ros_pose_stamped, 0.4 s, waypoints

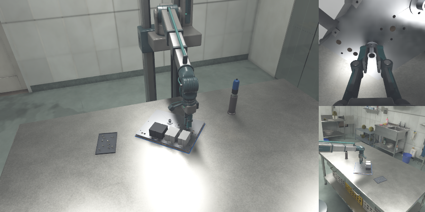R 767 -104 44, 1 -1 -100, -100 -8 -1, 14. Base. Camera 1682 -464 831, -80 19 -57, 25 97 -4
pose: {position: {x: 0.7674, y: -0.1043, z: 0.0436}, orientation: {x: 0.733, y: -0.680, z: 0.007, w: 0.001}}
gripper: {position: 0.0140}
base: {forward: 0.0000, left: 0.0000, turn_left: 0.000}

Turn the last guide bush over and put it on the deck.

pose: {position: {x: 0.7666, y: -0.1048, z: 0.0422}, orientation: {x: 0.730, y: -0.683, z: 0.002, w: -0.003}}
gripper: {position: 0.0078}
